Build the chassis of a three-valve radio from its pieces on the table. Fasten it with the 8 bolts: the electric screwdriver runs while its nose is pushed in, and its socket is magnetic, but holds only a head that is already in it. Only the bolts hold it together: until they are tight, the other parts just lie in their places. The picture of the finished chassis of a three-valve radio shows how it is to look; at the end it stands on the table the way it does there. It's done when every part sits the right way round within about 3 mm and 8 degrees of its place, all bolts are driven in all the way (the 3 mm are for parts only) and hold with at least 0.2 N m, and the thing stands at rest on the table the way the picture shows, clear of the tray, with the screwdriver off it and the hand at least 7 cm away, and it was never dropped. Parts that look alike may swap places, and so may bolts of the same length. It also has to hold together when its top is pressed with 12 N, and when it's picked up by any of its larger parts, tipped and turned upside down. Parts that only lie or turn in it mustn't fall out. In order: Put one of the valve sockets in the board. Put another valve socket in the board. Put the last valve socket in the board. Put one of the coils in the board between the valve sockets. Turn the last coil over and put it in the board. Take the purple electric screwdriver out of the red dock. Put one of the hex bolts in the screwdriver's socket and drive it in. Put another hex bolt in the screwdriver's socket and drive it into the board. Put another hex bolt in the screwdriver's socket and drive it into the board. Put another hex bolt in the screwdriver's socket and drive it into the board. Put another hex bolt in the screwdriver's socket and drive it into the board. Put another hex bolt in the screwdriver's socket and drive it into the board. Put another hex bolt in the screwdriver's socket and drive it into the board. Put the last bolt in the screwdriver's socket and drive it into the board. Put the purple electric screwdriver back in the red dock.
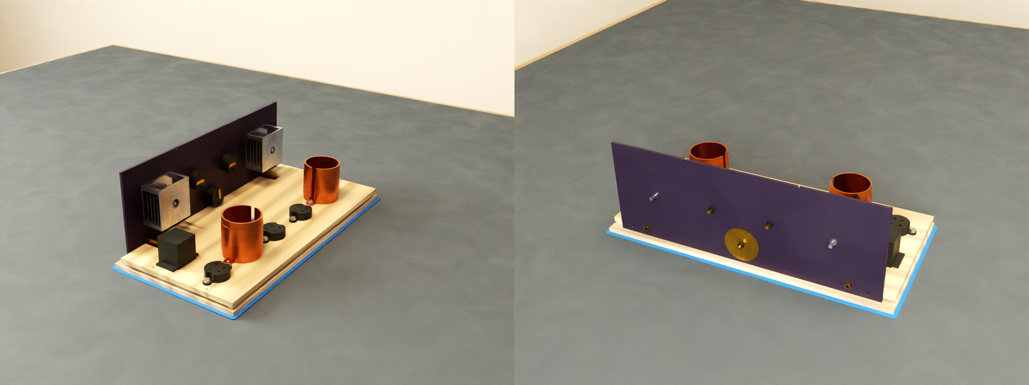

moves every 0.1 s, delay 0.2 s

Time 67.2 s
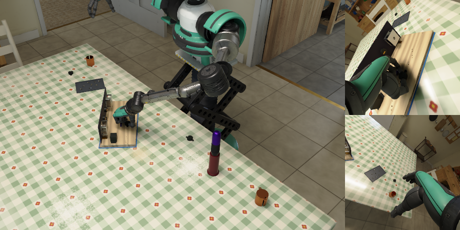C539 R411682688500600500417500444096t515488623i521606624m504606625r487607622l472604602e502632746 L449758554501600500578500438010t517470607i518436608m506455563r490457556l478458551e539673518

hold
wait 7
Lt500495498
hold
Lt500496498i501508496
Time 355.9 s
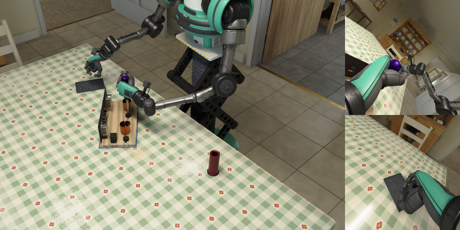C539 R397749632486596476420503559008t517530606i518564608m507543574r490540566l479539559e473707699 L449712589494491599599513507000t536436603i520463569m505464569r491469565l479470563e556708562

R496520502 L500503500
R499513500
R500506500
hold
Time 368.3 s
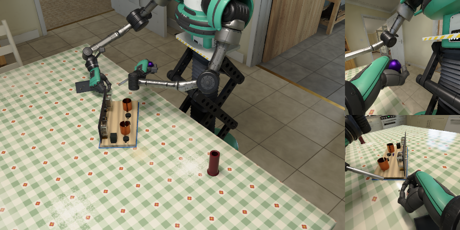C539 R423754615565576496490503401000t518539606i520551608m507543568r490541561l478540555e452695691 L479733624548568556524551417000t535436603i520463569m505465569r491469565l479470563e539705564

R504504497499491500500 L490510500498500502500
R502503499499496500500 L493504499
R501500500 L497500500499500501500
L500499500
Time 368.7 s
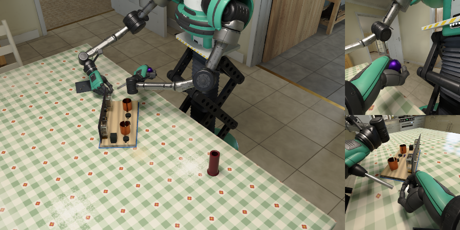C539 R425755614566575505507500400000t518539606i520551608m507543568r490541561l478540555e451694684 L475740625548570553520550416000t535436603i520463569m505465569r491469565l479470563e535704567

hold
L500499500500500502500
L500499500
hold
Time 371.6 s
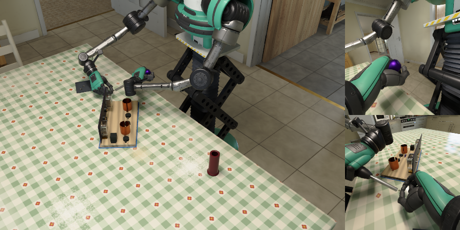C539 R426755614566575504506500400000t518539606i519552608m507545563r490543556l478542551e451694685 L474742625547570553520550416000t535436603i520463569m505464569r491469565l479470563e533703568

hold
L499499500
L497499500i502491487
L496499500
R500499500t500504498 L496499499m500492489
L496500500
Ri501495497 L496501500
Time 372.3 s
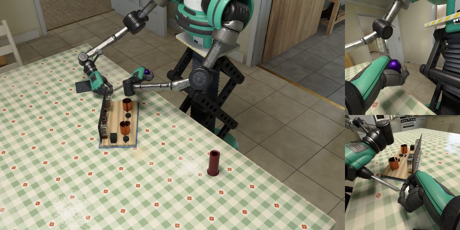C539 R425755614566575504506500400000t518539606i519552608m507545563r490543556l478542551e451694685 L473742624547570553520550416000t536436603i520463569m505464569r491469565l479470563e532703568

L497501501
Lr499491487
hold
hold
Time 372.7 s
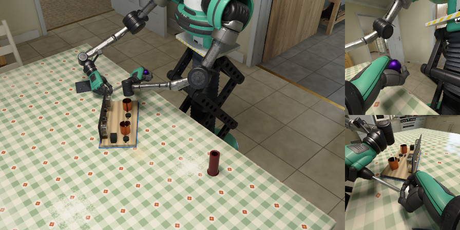C539 R425755614566575504506500400000t517539606i519552608m507545563r490543556l478542551e451694684 L472742625547571553520550416000t536436603i520463569m505464569r491469565l479470563e531703569

hold
hold
Li501491487
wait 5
Rt502509496i502491494m500500501r500500501l501499501
Rt503513492i503487490
Rt503514492i503486490l501500500 L498500500
Rr499500499 L497501500
Rm500500499 L497501500
L497501500
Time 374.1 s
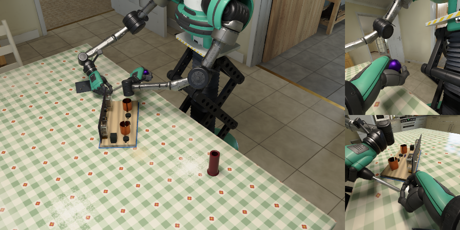C539 R425755614566575504506500400000t518540606i519552608m507545564r490543557l478542551e450694684 L471742625547571553520550416000t536436603i520463569m505464569r491469565l479470563e530703569

L496501500m500493489
L496502500
Ri503486489
hold
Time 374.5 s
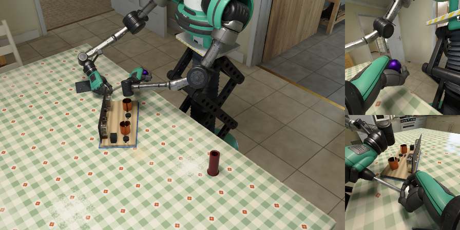C539 R425755614566575504506500400000t517540606i519551608m507545563r489543556l478542551e450694684 L470743625546571553520550416000t536436603i520463569m506464569r491469565l479470563e529702569

R503499499
hold
L500499499
L501497499
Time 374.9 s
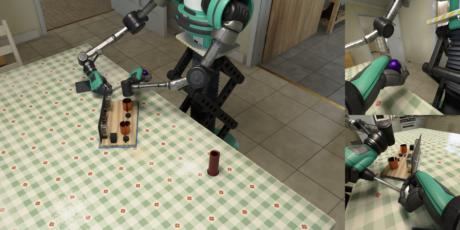C539 R425755614566575504506500400000t517540606i519552608m507545563r489543556l478542551e450694684 L470743625546571553520550416000t536436603i520463569m506464569r491469565l479470563e529702569

L502496499i501491487
L503497499l500490486
L502498499
hold
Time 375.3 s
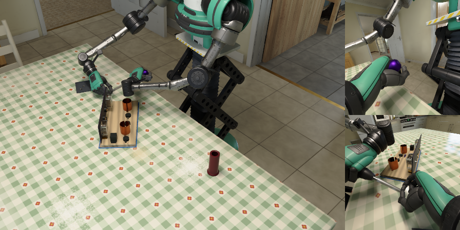C539 R425755613566575504506500400000t518540606i519551608m507545563r489543556l478542551e451694684 L471742625546571553520550416000t535436603i520463569m506464569r491469565l479470563e531703569

hold
hold
L500499500
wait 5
Lr500491487
Rt502509495i502490493 Ll499490486
Rt500502499i500498499 L501498499
Rt500499500i500501500 L501497499r499491487
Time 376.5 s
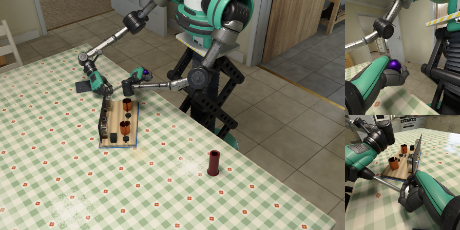C539 R426755614566575504506500400000t518540606i519551608m507545563r489543556l478542551e451694684 L471742625547570553520550416000t535436603i520463569m506464569r491469565l479470563e531703569

Rt500498500i500502500 L502496500
Rt500497500i500502500 L503496500
Rt500497500i500503500 L505496500m500493488
Rt500494500i499508500m500499503r500499502l500499501 L506495500l500490486
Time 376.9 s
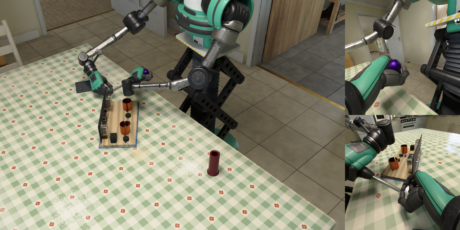C539 R426755614566575504506500400000t518537607i519553608m507545563r489543556l478542551e451694685 L473741624547570553520550416000t535436603i520463569m506464569r491469565l478470563e531703568

Rt500496500m500499507r500499504l500500503 L507495500
Rt500498500m500498507l501498505 L507495500
Rm499499507r500499506l500499503
Rm499500505l501497504 Lm500492489r499491487
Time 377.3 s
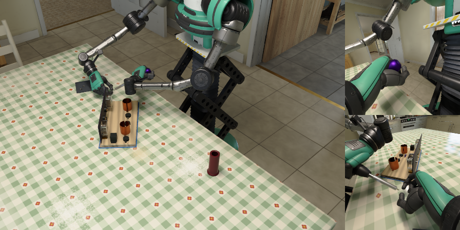C539 R426755613566575504506500400004t518533607i518561608m507544569r490542560l478541554e451694685 L475739624547570553520550416000t535436603i520463569m506465569r491469565l479470563e535704567

Rr500499504
Rl501499503
Rm500500501r500500502
hold
Rl500501501
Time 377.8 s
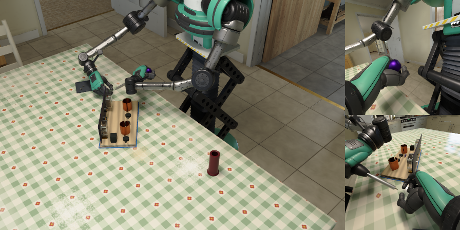C539 R426755613566575504506500400004t518533606i518561608m506543574r490541566l479538559e451694685 L475739625547570553520550416000t535436603i520463569m506465569r491469565l479470563e535704567

hold
hold
hold
hold
hold
hold
Lr498491487
hold
hold
Lr499491487
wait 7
Lm499492490
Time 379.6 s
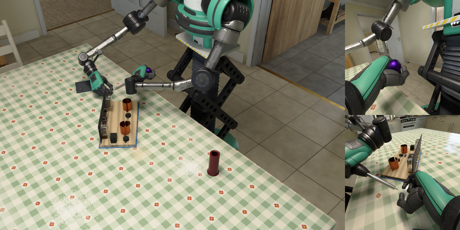C539 R426755613566575504506500400004t518533606i518561608m506543574r490541566l479539560e451694685 L475739625547570553520550416000t535436603i520463569m506465569r491469565l479470563e535704567

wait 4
Lm500492489
hold
Lr500491487
hold
hold
hold
Lr499491487
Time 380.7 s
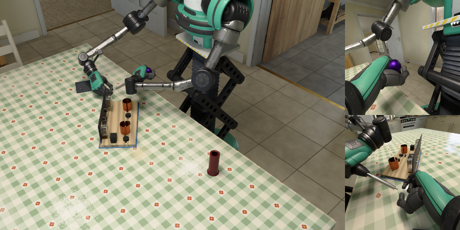C539 R426755613566575504506500400004t518533607i518561608m506543574r490541566l479539560e451694685 L475739625547570553520550416000t535436603i520463569m505464569r491469565l479470563e535704567

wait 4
Lm500492489
hold
hold
L503492499500500500500e504499493
L507483499501499499500
L504470496502497498500
L498459492503494495500
R502494500501502501500 L492452489505492493500
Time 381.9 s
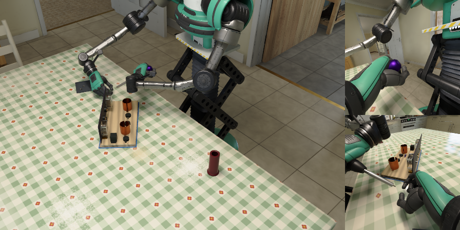C539 R426755613566575504506500400004t518533607i518561608m506543574r490541566l479539560e451694685 L477733624548568555523551417000t535436603i520463569m505464569r491469565l479470563e538704564

R503487499502504502500 L490451489506492492500
R507487498505512505500 L490450489506492492500
R513491495507520508500 L490449489505492492500
R518495495509525510500 L488456485507490490500r498491487
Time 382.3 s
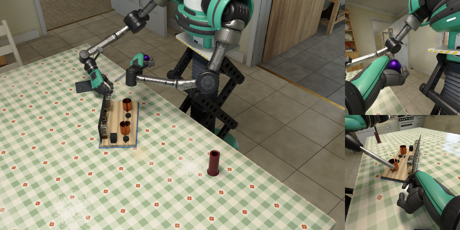C539 R427751613564577502498504400004t518533606i518561608m506543574r490541566l479539560e453695692 L473712620548558566538554425000t535436603i520463569m505464569r491469565l479470563e539703561

R519494494509527510500 L485466480509487487500e506498492
R520494493509527510500 L482482476511483484500m501493489
R520494491509527511500 L481494474512482482500
R520495491509527511500 L480502473513481481500r499491487
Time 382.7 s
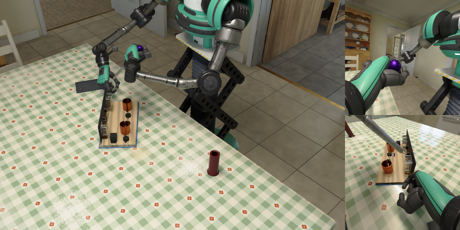C539 R434750610550586491461514409004t518533607i518561608m506543574r490541566l479539560e459695709 L467697612543541580561553441000t535436603i520463569m506464569r491469565l479470563e541702558

R520495491510527511500 L480503474513481481500
R520495491510527511500 L480503475512481482500
R519495490510528511500 L480502475512481482500m500493489
R519495491510528511500 L481501475511481482500
